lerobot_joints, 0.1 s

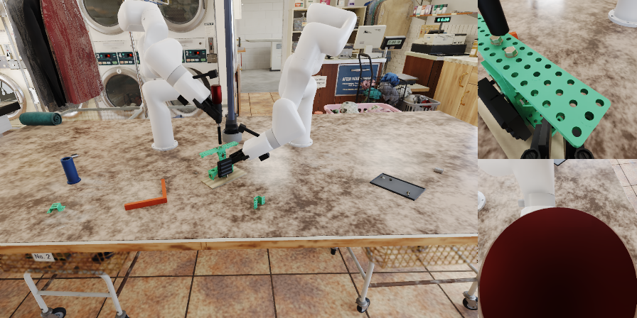R joints 21 -29 9 150 61 45 88, 364 -44 261, 10 70 -71, 99 -14 0, 29. L joints -30 20 55 149 91 41 -160, 336 26 63, -9 -86 -49, -99 11 -1, 12. Camera 1271 55 525, -89 -2 -45, 0 100 -3
{"right_j1.pos": 20.8, "right_j2.pos": -28.6, "right_j3.pos": 9.1, "right_j4.pos": 149.8, "right_j5.pos": 60.7, "right_j6.pos": 44.9, "right_j7.pos": 87.8, "right_grip.pos": 33, "left_j1.pos": -30.3, "left_j2.pos": 19.7, "left_j3.pos": 55.4, "left_j4.pos": 149.5, "left_j5.pos": 91.3, "left_j6.pos": 41.4, "left_j7.pos": -159.7, "left_grip.pos": 13}

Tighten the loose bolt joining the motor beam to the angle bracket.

{"right_j1.pos": 20.0, "right_j2.pos": -27.9, "right_j3.pos": 7.5, "right_j4.pos": 149.2, "right_j5.pos": 59.9, "right_j6.pos": 46.0, "right_j7.pos": 86.6, "right_grip.pos": 0, "left_j1.pos": -29.9, "left_j2.pos": 20.2, "left_j3.pos": 55.1, "left_j4.pos": 149.5, "left_j5.pos": 91.2, "left_j6.pos": 40.6, "left_j7.pos": -159.7, "left_grip.pos": 13}
